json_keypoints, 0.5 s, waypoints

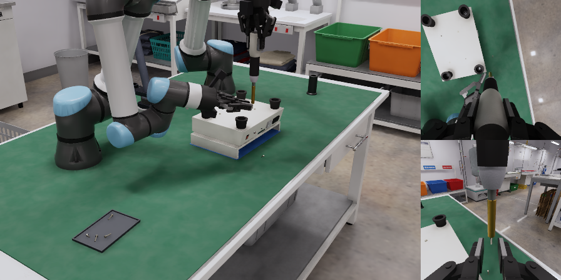R 501 -123 197, 62 74 -26, 76 -65 0, 20. L 522 -102 394, 1 1 -100, 97 -26 0, 34. Camera 1165 -1284 704, -51 75 -43, 83 56 1
{"right": {"points": [426.5, -211.8, 228.3, 486.0, -110.3, 197.5, 516.6, -136.1, 197.4]}, "left": {"points": [521.5, -103.4, 514.4, 548.6, -109.3, 394.6, 496.0, -95.3, 394.3]}}

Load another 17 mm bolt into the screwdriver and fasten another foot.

{"right": {"points": [430.7, -277.2, 238.2, 492.2, -181.1, 198.3, 512.5, -200.9, 192.3]}, "left": {"points": [512.8, -99.9, 516.8, 535.1, -104.8, 396.9, 492.1, -92.9, 396.7]}}
